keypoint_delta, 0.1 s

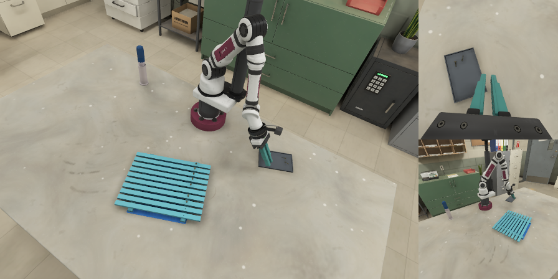R 316 842 631, 45 85 -27, -52 0 -85, 11. Camera 902, 7 75 65, 100 -9 0

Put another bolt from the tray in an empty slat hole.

R525513529526478486526478486
